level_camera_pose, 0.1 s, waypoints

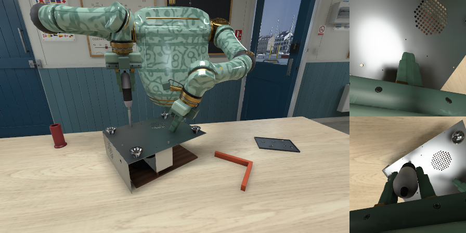R -174 107 586, -6 98 18, 95 0 31, 31. L -8 244 531, -40 89 21, 47 0 88, 0. Base. Camera 364, 0 35 94, 100 1 0
R456527397494598518595500531031 L498561383460589521547500588000 B500500500

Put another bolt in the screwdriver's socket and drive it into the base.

R456527397493598517595501532021 L498561383459589520546501589000
